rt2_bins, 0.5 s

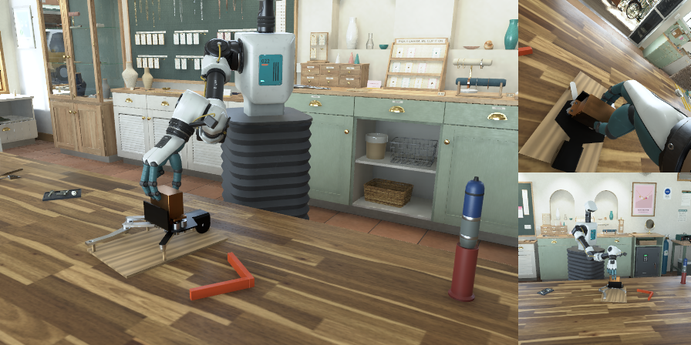R 631 -406 130, 3 2 -100, 51 -86 0, 35, tips 15 21 124, 24 71 125, 6 72 125, -10 42 56, -22 42 51. Base. Camera 1710 -420 474, -94 22 -27, 22 97 0

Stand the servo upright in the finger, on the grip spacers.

0 129 128 129 128 128 125 201 128 128 128 128 128 128 128 128 128 128 128 128 128 128 128 128 128 128
